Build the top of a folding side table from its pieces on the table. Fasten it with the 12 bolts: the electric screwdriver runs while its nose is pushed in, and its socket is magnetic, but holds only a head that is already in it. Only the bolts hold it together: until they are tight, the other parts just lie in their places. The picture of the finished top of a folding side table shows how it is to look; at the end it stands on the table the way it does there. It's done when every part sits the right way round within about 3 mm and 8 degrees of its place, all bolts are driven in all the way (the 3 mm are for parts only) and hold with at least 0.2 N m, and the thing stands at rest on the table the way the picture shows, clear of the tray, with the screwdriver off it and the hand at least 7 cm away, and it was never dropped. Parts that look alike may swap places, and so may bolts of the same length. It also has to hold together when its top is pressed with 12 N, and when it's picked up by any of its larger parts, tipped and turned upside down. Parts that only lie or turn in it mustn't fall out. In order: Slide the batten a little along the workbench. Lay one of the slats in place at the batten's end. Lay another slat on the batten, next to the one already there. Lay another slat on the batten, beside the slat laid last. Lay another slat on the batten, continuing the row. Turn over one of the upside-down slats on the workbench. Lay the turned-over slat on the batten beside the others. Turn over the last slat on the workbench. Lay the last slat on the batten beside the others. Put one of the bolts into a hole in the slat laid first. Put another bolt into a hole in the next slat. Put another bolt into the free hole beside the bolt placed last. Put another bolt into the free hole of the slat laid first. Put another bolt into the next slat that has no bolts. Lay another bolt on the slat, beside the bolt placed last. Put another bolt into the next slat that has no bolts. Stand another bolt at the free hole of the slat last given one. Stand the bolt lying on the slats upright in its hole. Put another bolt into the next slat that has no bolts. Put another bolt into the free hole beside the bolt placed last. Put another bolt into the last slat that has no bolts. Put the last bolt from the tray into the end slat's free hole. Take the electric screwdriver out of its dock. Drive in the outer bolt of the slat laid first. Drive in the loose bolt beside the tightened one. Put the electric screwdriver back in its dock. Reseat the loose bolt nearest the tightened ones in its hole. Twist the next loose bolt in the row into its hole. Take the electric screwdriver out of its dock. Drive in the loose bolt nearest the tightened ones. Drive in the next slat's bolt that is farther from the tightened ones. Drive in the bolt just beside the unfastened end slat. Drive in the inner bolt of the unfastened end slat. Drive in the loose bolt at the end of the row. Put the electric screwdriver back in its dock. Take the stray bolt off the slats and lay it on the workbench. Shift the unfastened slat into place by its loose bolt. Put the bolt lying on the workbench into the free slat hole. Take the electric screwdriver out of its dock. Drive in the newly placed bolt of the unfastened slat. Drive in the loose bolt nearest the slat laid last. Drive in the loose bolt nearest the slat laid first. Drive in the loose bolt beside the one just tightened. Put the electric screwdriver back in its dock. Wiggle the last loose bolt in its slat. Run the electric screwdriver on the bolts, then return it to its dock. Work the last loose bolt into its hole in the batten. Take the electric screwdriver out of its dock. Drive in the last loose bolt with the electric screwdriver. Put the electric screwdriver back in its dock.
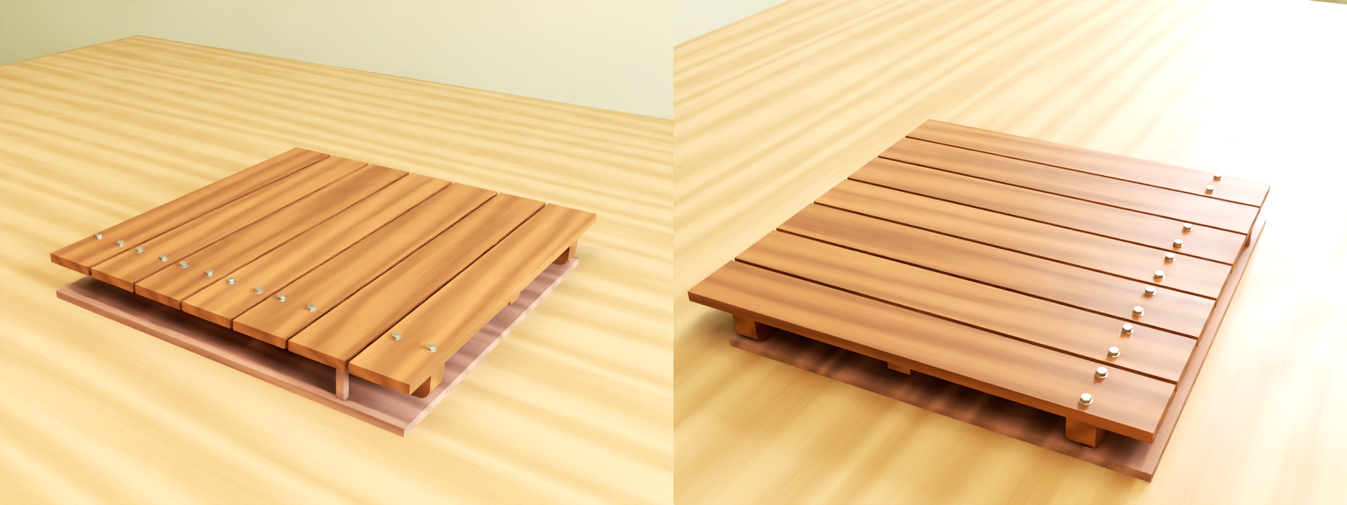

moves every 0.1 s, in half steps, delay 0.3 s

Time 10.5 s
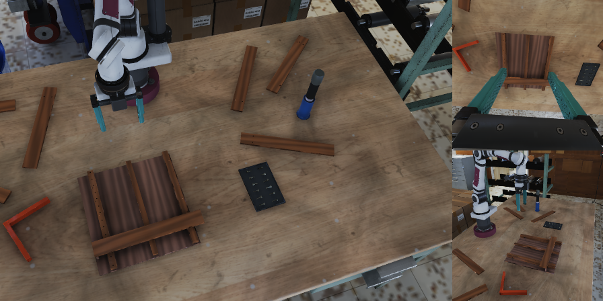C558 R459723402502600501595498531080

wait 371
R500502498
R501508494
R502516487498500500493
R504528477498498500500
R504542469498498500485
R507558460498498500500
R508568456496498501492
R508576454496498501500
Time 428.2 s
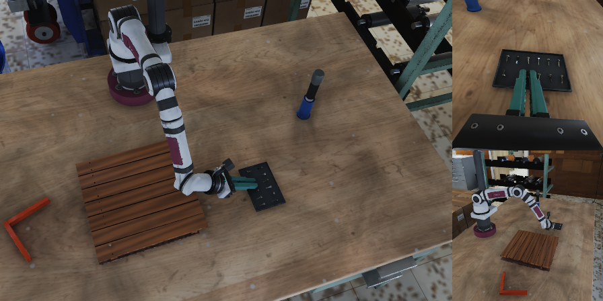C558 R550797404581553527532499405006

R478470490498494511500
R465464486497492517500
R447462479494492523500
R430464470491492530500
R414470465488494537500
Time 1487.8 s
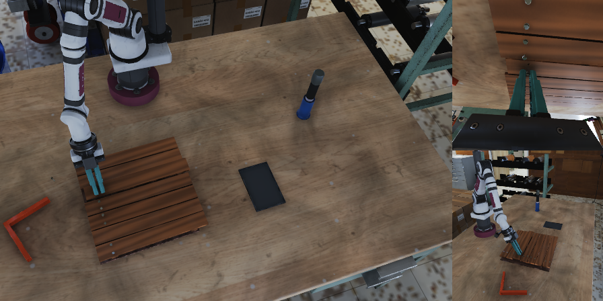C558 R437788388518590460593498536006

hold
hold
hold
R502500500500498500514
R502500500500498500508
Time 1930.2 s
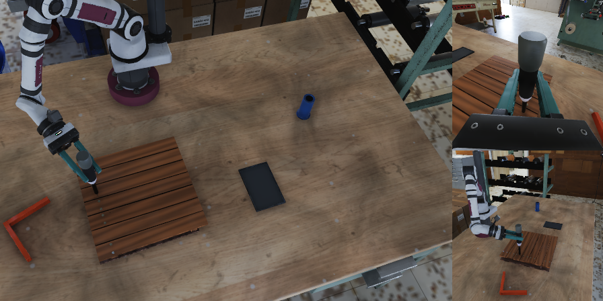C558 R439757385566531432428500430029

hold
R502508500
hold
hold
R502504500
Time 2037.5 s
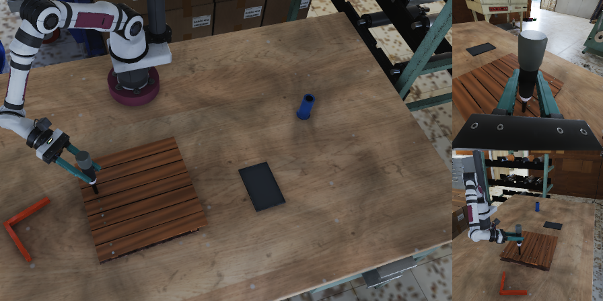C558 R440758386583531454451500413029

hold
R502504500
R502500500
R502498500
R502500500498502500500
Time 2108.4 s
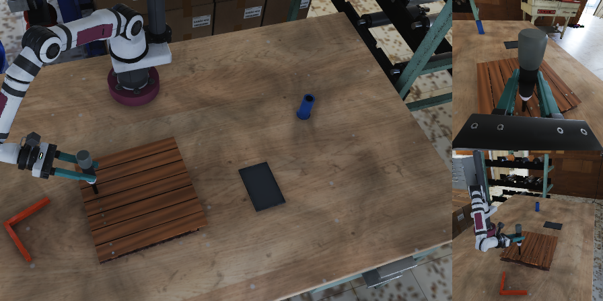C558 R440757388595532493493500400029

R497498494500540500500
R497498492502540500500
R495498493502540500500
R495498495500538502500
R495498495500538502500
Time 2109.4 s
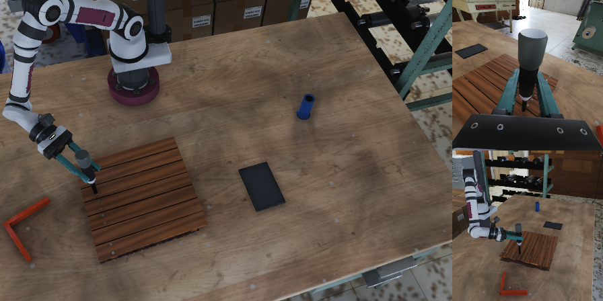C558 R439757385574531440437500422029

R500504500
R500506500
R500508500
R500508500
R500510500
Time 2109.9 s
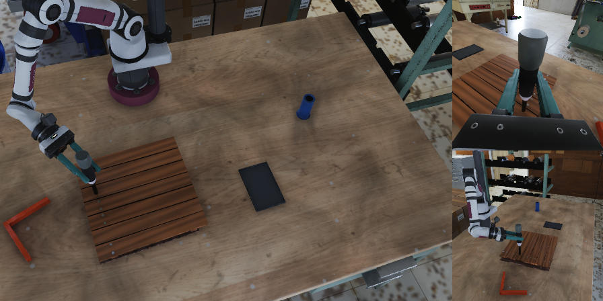C558 R439757385574531440437500422029

R500510500
R502510500
R500508500
hold
hold
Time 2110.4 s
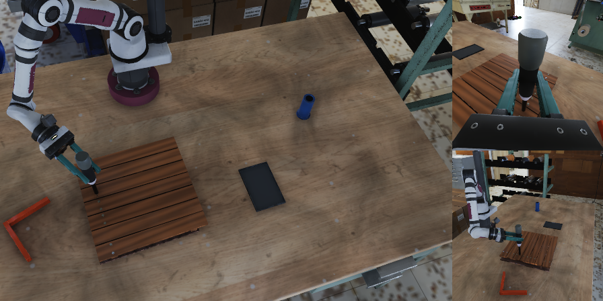C558 R439759385574531441438500422029

hold
hold
hold
hold
hold
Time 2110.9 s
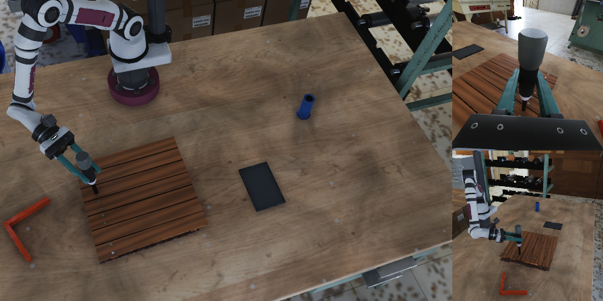C558 R439759385574531440437501422029

hold
hold
R502504498
R502500498
R502498500
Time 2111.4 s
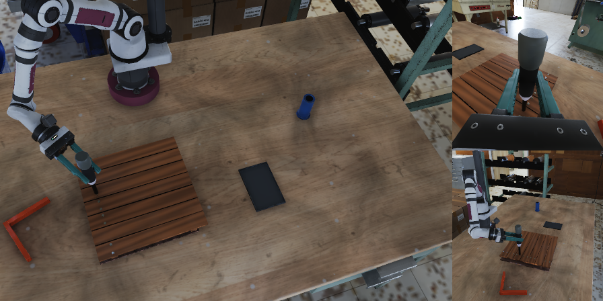C558 R439759385574531440437501422029

R500498500
hold
hold
hold
hold
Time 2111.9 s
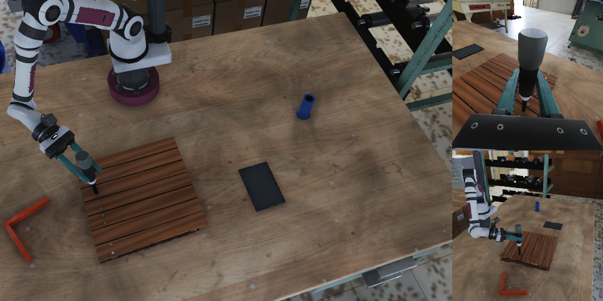C558 R439758385574531440437501422029

hold
hold
hold
hold
hold
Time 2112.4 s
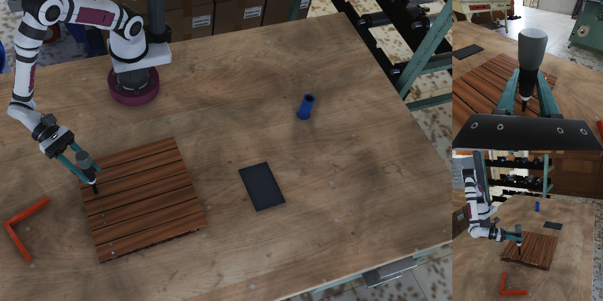C558 R439758385574531440437500422029

hold
hold
R502500500498494500500
R502500500500490500500
R502498500500492500500
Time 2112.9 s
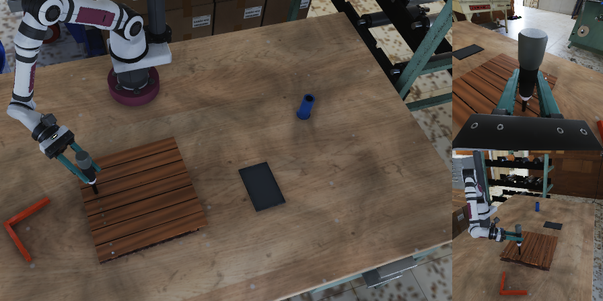C558 R439758385574531440437501422029

hold
R500496500
R500494500
R500492500
R500494500
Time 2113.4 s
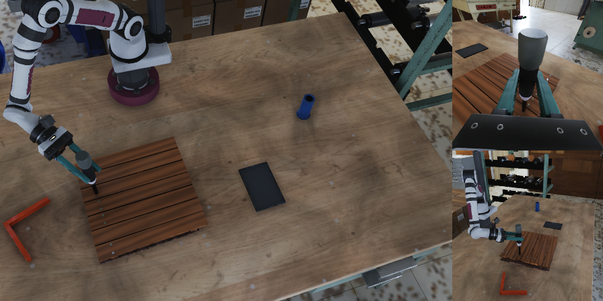C558 R439758385577532444441500419029

R500496500
hold
hold
hold
hold
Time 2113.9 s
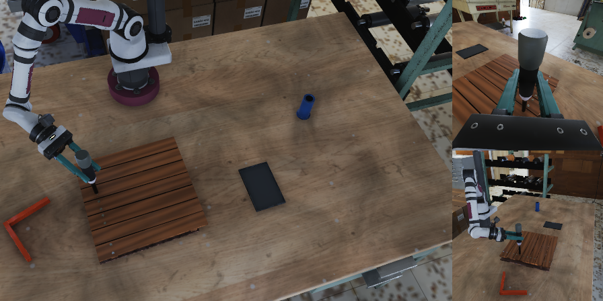C558 R439757385577531444441500419029

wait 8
R500496500500496500500
R500492500500494500500
R500486502500488500500
R501480504498482500500
R503480504498478500500
R503480504500476500500
R501482504500480500500
R500488502500488498500
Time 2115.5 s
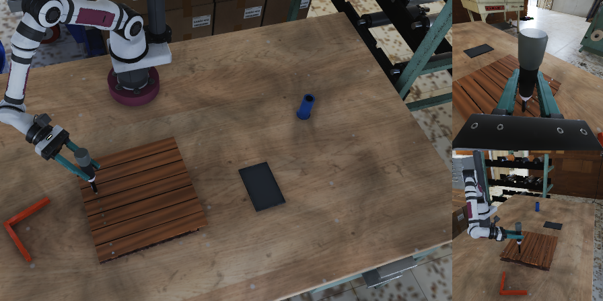C558 R440753386582531453451500413029

R500494502500494498500
hold
R500498500
hold
hold
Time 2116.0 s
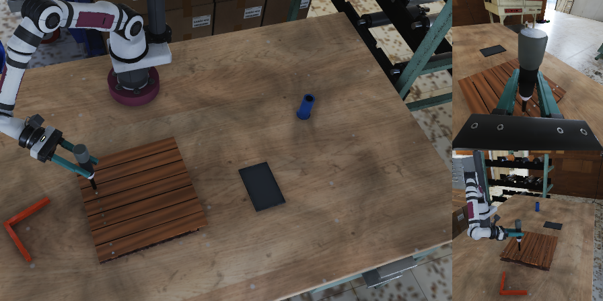C558 R440750387588531464462500407029

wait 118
R500502500500498500500
R502504500500492500500
R502508502500486500500
R501514504500482502500
R501518504498478502500
R503520504498476500500
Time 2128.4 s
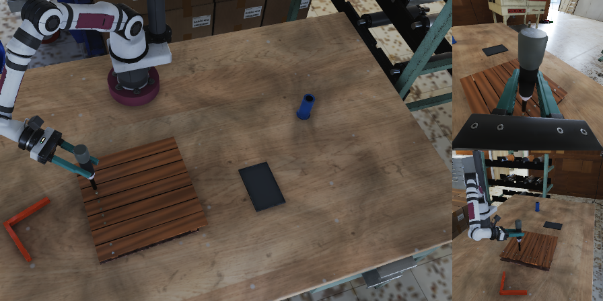C558 R440751387590531470468500405029

R503516504500480500500
R501510504500486500500
R500506502500492500500
R500502500
hold
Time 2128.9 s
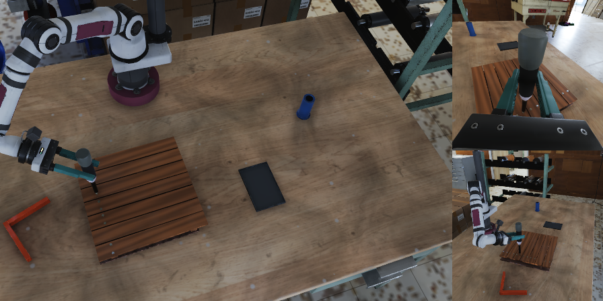C558 R441756388594532487486499401029

hold
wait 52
R500502500
R498504500
R498506500
R498506500
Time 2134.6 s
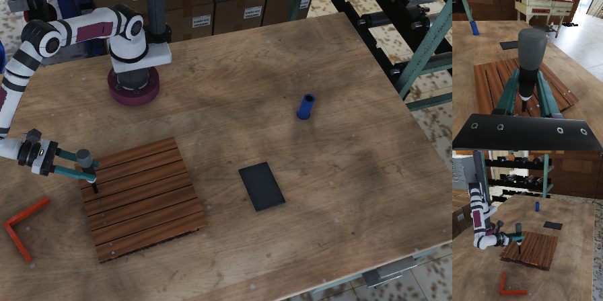C558 R441757388594532488488500401029

R500504500
R500506500
R500508500
R500510500
R500510500
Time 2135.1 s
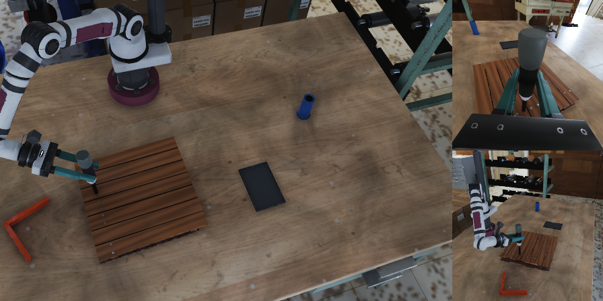C558 R440758388594532488487500401029

R500510500
R500510500
R500510500
hold
hold
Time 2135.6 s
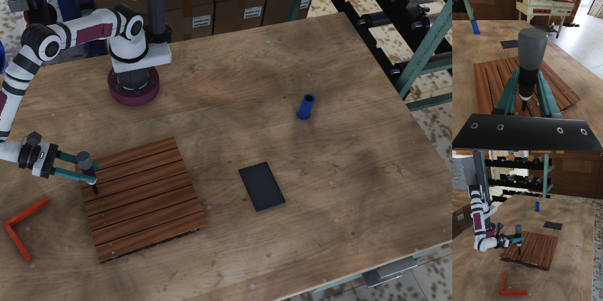C558 R440759388594531488488500401030

hold
hold
hold
hold
hold
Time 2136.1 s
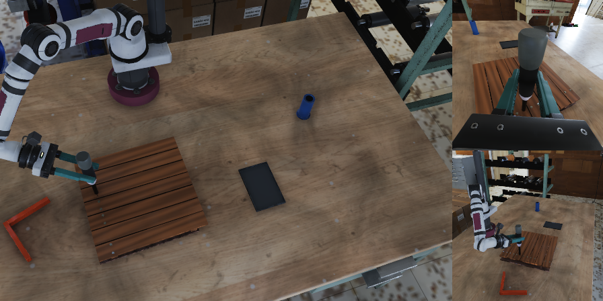C558 R440759388594531488487500401030

hold
hold
hold
R500506500
R500504500
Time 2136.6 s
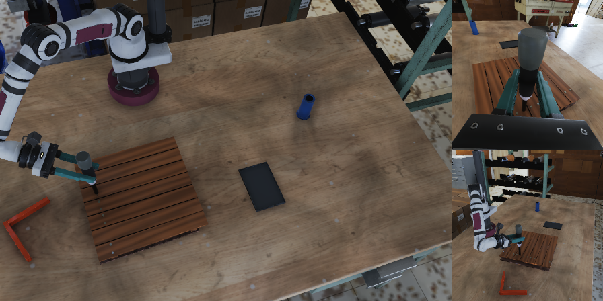C558 R440759388594531488487500401030

R500500500
R500500500500498502500
R500500502500494502500
R500500502500490502500
R500500502500492502500
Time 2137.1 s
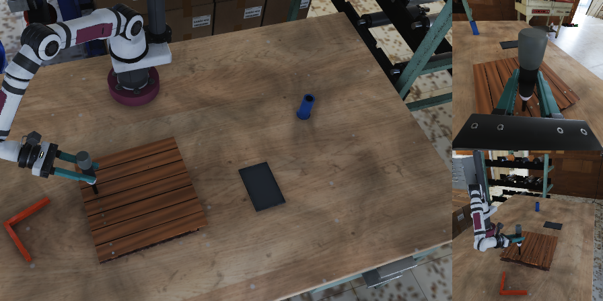C558 R440758388594531489488500401030

R500498502
R500496502
R500494500
R500492498500508500500
R499496496500516500500
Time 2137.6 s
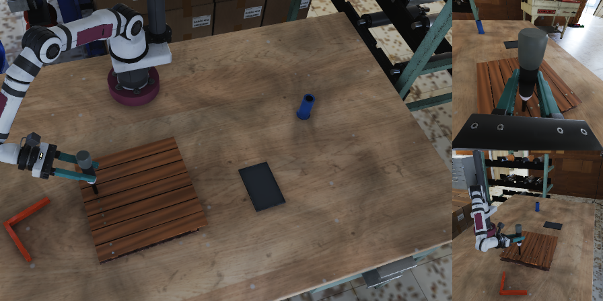C558 R440758388594532493493499400030

R499498496500520500500
R497498496500522500500
R497498496500522500500
R499498496500520500500
R499498496500520500500
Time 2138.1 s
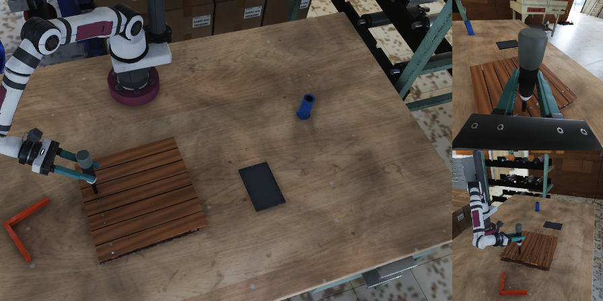C558 R440757387592532480479499402030

R498500498500518500500
R498500498502510500500
hold
R500500500500500500500
R500504500
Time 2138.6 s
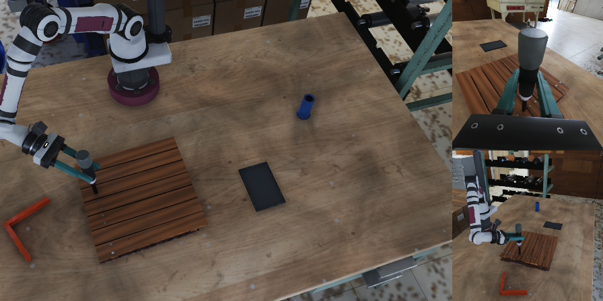C558 R440757386588532465463500407030

R500506500
R500506500
R500508500
R500510500
R500512500
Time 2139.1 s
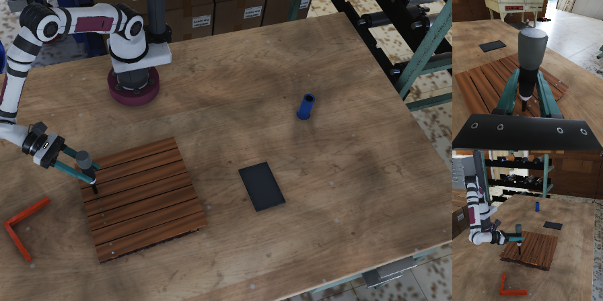C558 R440758386588532465463500407030

R500512500
R500510500
hold
R502510500
hold
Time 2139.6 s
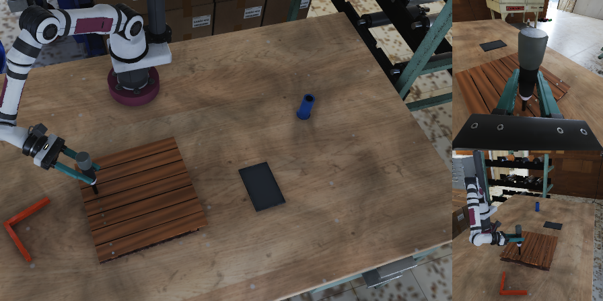C558 R440759386588532465463501407030

hold
hold
R500506500
R500502500
R502500500
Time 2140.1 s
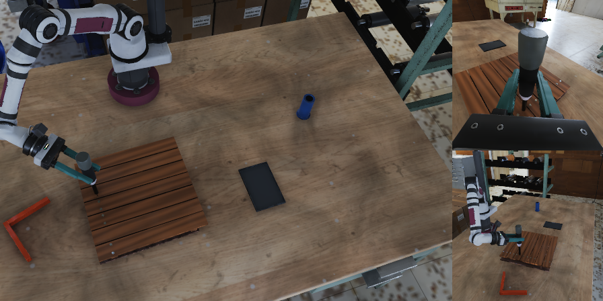C558 R440759386588532465463501407030

R502500500
R500500502498494500500
R500500502500490500500
R500500502500492502500
R500498502
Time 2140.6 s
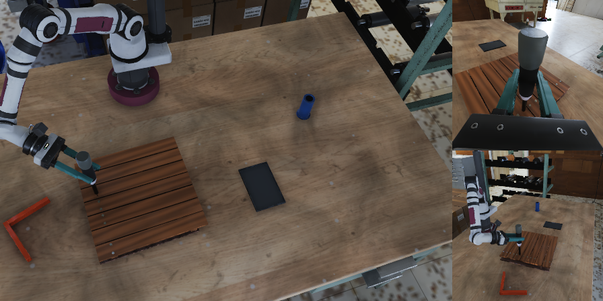C558 R440758386589532466464500407030

R500496500
R500492500500502500500
R498492498500508500500
R497496496500516500500
R499498496500520500500
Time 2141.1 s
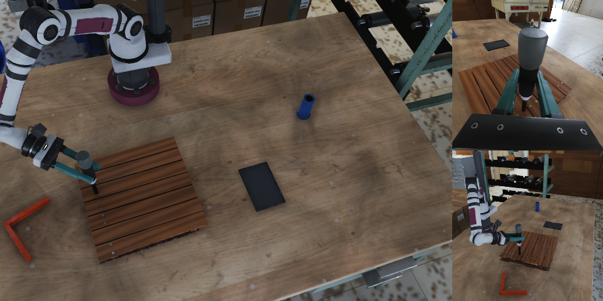C558 R440757387589532469467500406030

R500498498500520500500
R498498498500520500500
R497500496500520500500
R497500496500520500500
R498498498500518500500
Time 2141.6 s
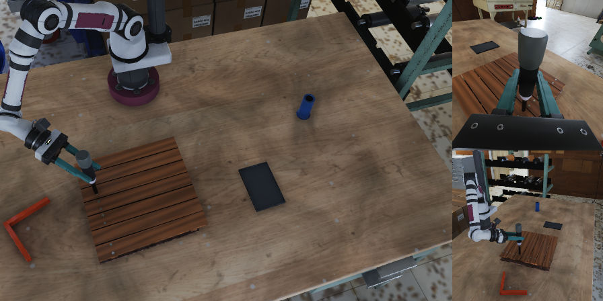C558 R440757386582532453451500413030

R498498498500512500500
hold
R500502500
R500504500
R500504500
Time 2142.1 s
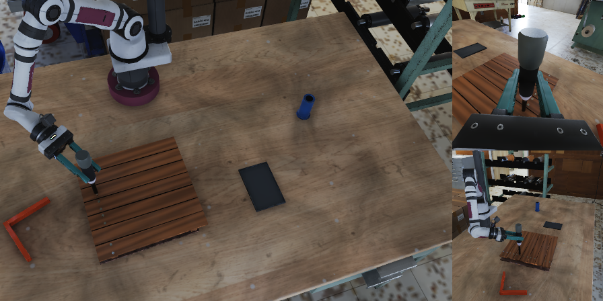C558 R439757385575532443440500420030

R500508500
R500510500
R500510500
R500510500
R500510500
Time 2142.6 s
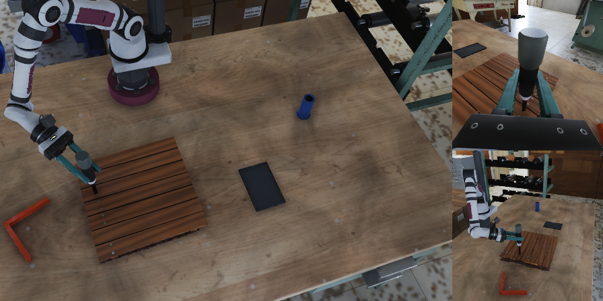C558 R439758385576532443440500420030

R500510498
R500510498
hold
hold
hold
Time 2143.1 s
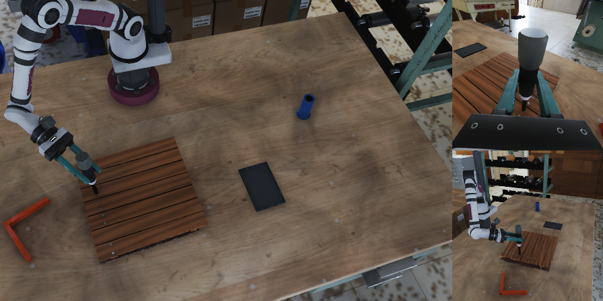C558 R439759385576532443440501420030

hold
hold
hold
hold
hold
